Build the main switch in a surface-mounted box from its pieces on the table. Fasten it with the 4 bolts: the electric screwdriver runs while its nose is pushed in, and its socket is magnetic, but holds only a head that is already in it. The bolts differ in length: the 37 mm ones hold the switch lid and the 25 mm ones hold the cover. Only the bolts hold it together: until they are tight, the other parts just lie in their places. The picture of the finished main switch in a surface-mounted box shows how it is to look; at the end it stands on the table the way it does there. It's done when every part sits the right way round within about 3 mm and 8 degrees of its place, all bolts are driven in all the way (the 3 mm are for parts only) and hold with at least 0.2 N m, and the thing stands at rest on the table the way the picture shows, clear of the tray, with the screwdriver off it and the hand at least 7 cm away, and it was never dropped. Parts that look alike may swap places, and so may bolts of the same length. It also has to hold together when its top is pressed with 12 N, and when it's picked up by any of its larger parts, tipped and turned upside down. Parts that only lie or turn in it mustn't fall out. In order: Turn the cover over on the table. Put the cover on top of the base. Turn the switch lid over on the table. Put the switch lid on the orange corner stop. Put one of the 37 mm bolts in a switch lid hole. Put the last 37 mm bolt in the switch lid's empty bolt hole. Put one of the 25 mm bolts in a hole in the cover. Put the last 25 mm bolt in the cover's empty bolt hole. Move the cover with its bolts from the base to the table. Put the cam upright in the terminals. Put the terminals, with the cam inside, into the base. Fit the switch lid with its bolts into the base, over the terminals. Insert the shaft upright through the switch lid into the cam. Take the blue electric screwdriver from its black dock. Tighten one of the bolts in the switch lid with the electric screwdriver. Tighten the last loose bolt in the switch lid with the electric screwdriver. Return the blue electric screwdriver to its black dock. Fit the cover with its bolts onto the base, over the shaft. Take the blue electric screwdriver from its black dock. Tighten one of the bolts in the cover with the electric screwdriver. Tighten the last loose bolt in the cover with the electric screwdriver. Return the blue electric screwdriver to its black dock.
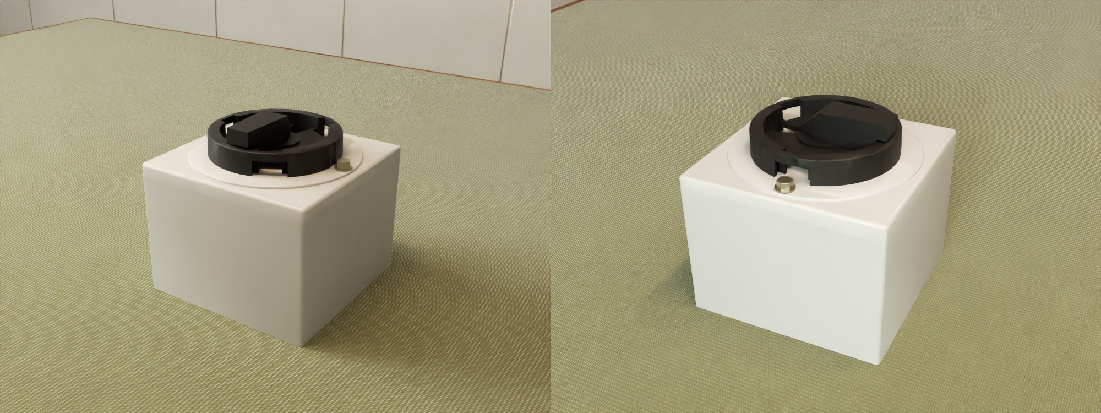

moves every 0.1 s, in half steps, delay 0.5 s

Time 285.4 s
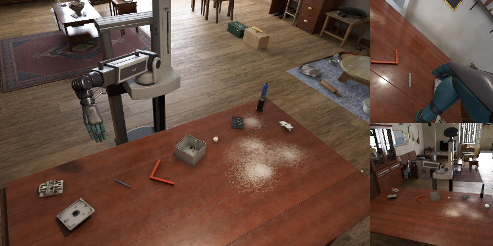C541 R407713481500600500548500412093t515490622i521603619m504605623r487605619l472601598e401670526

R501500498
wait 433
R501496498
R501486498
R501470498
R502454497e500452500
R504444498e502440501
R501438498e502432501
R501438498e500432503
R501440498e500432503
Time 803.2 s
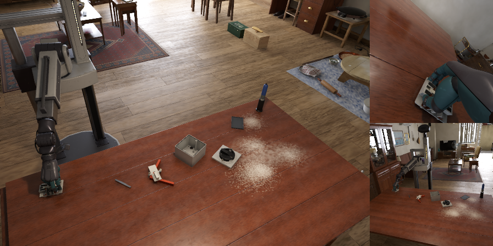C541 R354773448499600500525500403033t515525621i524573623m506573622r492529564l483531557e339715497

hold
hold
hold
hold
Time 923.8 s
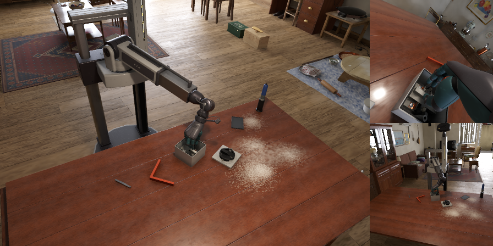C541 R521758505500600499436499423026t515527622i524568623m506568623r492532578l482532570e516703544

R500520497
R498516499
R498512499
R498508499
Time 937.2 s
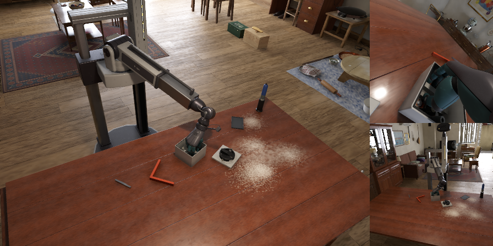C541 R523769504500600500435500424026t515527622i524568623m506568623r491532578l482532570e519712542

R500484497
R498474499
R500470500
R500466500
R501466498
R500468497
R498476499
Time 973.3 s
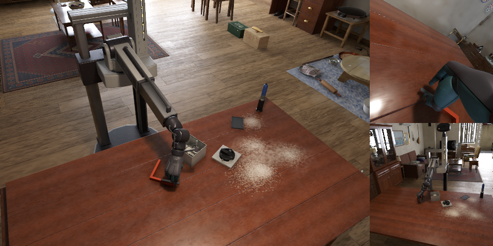C541 R499771456500600500476500403010t515527622i515568623m507536587r491532578l482532570e489715504

hold
hold
hold
hold
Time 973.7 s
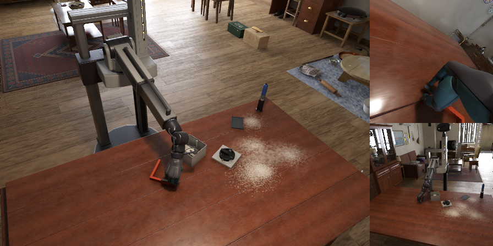C541 R499775456500600500477500403010t515527622i515568623m507536587r491532578l482532570e489718504

hold
Rt500504500i501496500
Rt500506499i501494499
Ri501494499
Rt500505500
Ri500501500
Rt500503500i499503500
Rt499504500i499503501
Ri499502501
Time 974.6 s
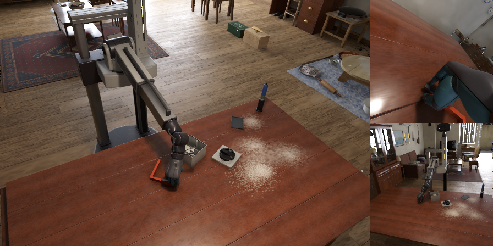C541 R499775456500600500477500403004t515531622i516564622m507536587r491532578l482532570e489719504

Rt500503500
Ri500498500
Rt500501500i500496499
Ri501495499
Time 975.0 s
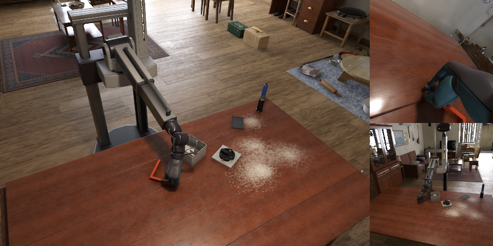C541 R499775456500600500477500403000t515535622i516564622m507536587r491532578l482532570e489719504

Ri500497500
Ri500502501
hold
Ri500499500
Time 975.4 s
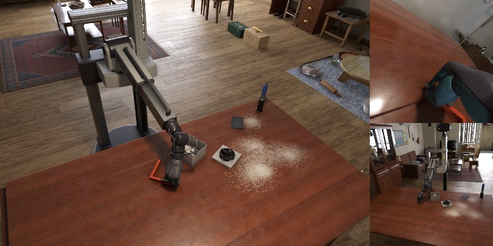C541 R499775456500600500477500403000t515538622i516561622m507536587r491532578l482532570e488719504

Ri500496499
hold
Rt500503499i500499500
Rt501505498i501497500m500499497r500499496l501500498
Rm500498496l501499497
Rm500498496r500499496l501499496
Rt500505499i500496499m500498496r500499496l501499497
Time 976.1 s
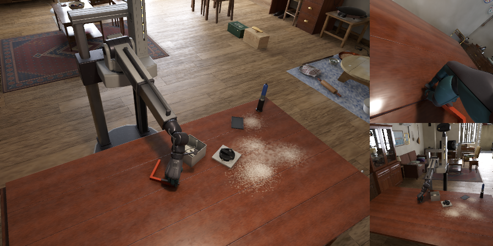C541 R499775456500600500477500403000t515537622i516560622m507536587r491532578l482532570e489719504

Rm500498496r500499496l501500497
Rm500499496r500499496
Rm500499496r500499496
hold
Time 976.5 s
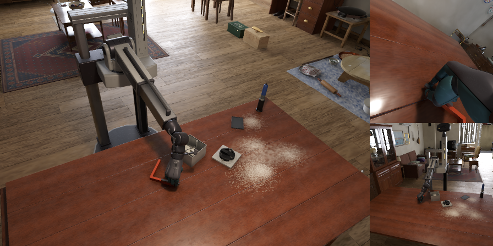C541 R499775456500600500477500403000t515539622i517560622m507535584r491531575l482531567e488719504

Rm500499497r500500498
Rt500506498r500500498
Ri501495499m500499497r500500497l501500500
Rl501500499
Rm500499497r500500497
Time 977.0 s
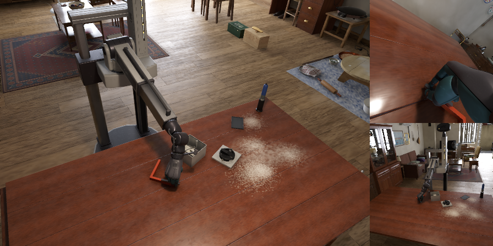C541 R499775456500600500477500403000t515539622i516560622m506534579r492530571l483531563e489719504

Rt501507498i501494499r500500497
Rl501500500
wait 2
Ri500495499
hold
Rr500500498
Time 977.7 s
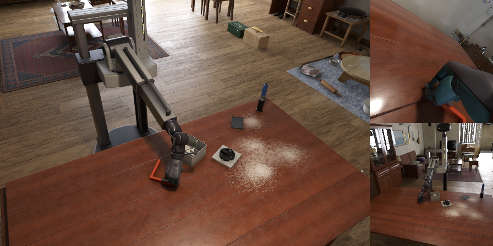C541 R499775456500600500477500403000t515539622i517559622m506533577r492530569l483531562e489719504

R500494500
R498486499
R496478499
R494472501
R492470501
R490470500
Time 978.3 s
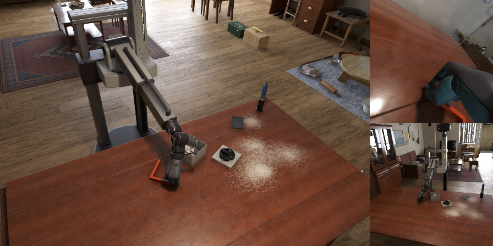C541 R499775456500600500477500403000t515539622i516559622m506533577r492530569l483531561e489718504

R489472502
R488472503
R483474503
R482476502
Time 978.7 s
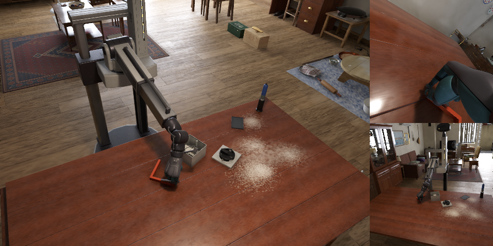C541 R499770457500600499477500403000t515539622i516559622m506533577r492529569l483531561e488714505

R480476503502498501500
R479476505
R476480505
R475482504t500507497
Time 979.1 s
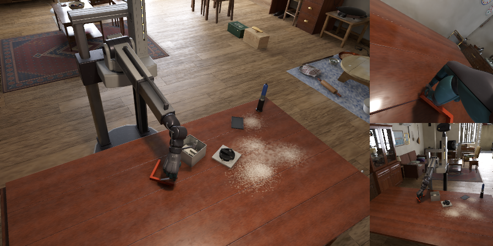C541 R496764457500600499477500403000t515539622i516559622m506533577r492529569l483531561e485709506

R475482504
R475482504
R480480503
R490476500
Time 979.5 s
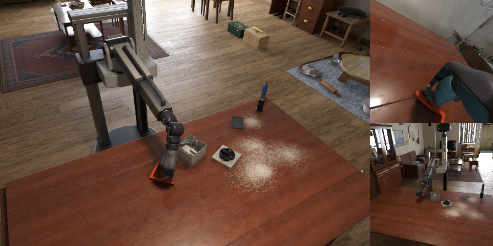C541 R492759458500600500478500403000t515539622i516559622m506533577r492529569l483531561e481704507

R496476499
R498478499
R498484499
hold
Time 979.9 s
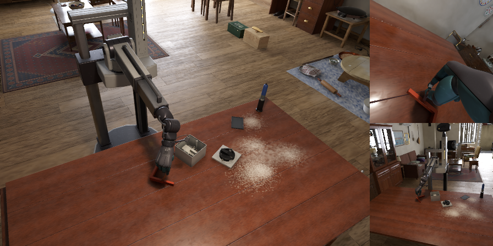C541 R487755459500600500478500403000t515540622i516558621m506533576r492529569l483531561e477701508

hold
hold
hold
hold
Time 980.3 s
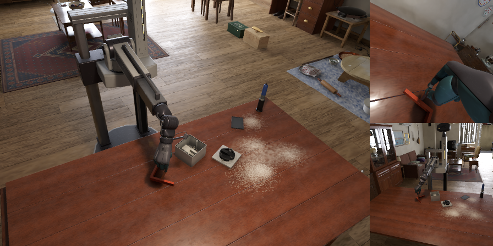C541 R486751459500600500478500403000t515540622i516558621m506533576r492529569l483531561e476697508

hold
hold
hold
hold
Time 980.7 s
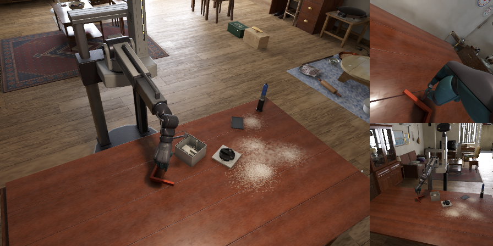C541 R486751459500600500478500403000t515541622i516558621m506533576r492529569l483531561e476697508

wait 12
R502496501500502500500
R508490506498504499500
R517480517498506496500
R531466532499510494500
R540456547499514492500
R546456553497516490500
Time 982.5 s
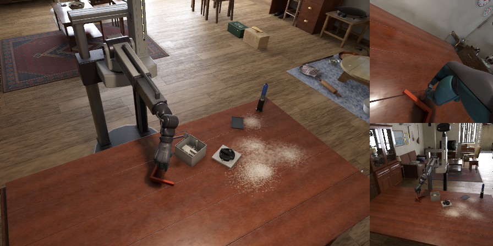C541 R486751459500600500477500403000t515541622i516558621m506533576r492529569l483531561e476697508

R546462556497516490500
R547468558497516490500
R545470560497518490500
R543474563497518490500
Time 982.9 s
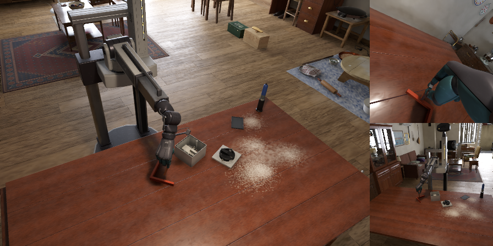C541 R491745464503600499472500404000t515541622i516558621m506533576r492529569l483531561e481692515

R542480568497520490500
R540484571495520489500
R536488570494520491500
R532492568494520491500
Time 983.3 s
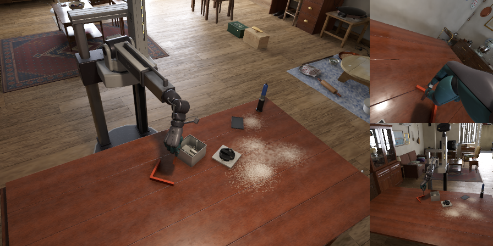C541 R503736478511599494459499409000t515541622i516558621m506533576r492529569l483531561e489686527

R529498566494518491500
R524506562496516492500
R517512552497514493500
R511514535496512495500
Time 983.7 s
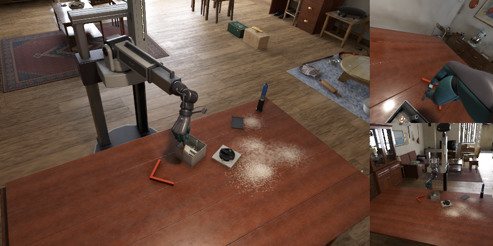C541 R510733491516598489447499415000t515541622i516558621m506533576r492529569l483531561e497684541

R507512525498508496500
hold
hold
hold
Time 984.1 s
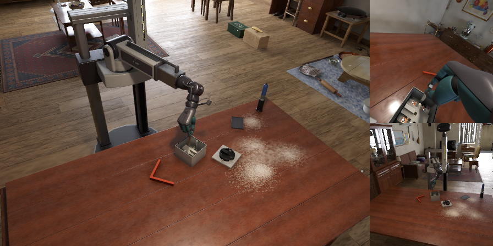C541 R516733505520596483437499423000t515541622i516558621m506533576r492529569l483531561e502685554

hold
hold
hold
hold
